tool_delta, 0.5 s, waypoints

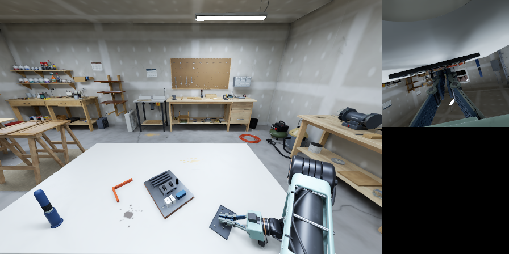R 166 687 435, -88 31 37, -39 0 -92, 6. Base. Camera 719, 0 37 93, 100 0 0

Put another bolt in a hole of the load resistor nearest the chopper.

R425516542498521482494 B500500500
